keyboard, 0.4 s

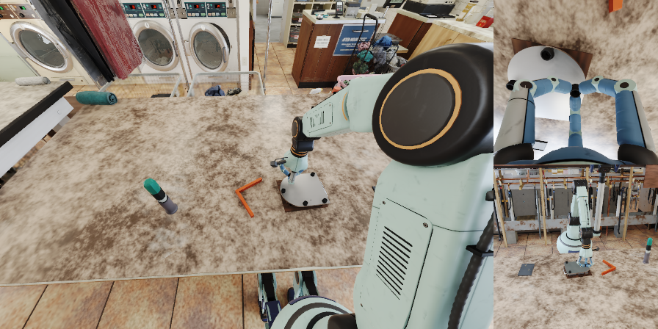R 180 572 388, 0 100 -1, 21 1 98, 13, tips 0 -15 132, 12 6 131, -12 6 132. Base. Camera 639, 0 78 62, 100 0 0

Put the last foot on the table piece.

> d26 w13 e1 x13
